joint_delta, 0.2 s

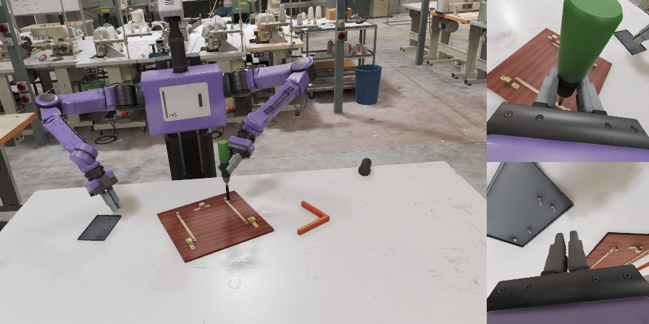R joints 117 77 47 111 -63 -56 2, 496 -304 821, 26 36 -90, -64 76 11, 9. L joints 118 60 47 126 35 13 54, 519 92 918, 56 -67 -49, -77 -64 0, 31. Torso joints 675. Base. Camera 1825 -63 1562, -89 15 -43, 20 98 -7

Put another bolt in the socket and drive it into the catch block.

R487550493518446549394501 L500501501501499501500469 B500500500
